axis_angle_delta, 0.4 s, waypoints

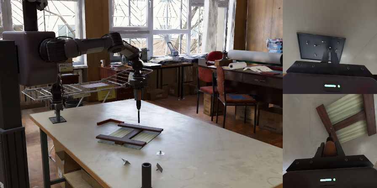R 636 -192 215, 1 -1 -100, -100 0 -1, 35. L 373 356 15, 0 0 -100, -26 -97 0, 7. Base. Camera -688 -1566 651, 68 70 -21, 71 -70 0

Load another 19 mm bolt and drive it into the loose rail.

right position: 0.0 0.0 0.1; gripper: 0.0
left position: 0.0 0.0 0.0; gripper: 0.0
base: 0.0 0.0 0.0
